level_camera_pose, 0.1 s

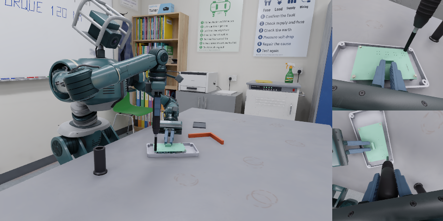R -33 191 844, -1 100 1, 12 1 -99, 31. L 19 344 918, -8 43 -90, -100 0 9, 12. Base. Camera 379, 1 22 98, 100 -2 0
R492548461499600501512501401031 L505586480492543410400500509012 B500500500

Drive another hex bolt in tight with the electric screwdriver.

R492544462499600501512501401000 L505587480492544410400500509012
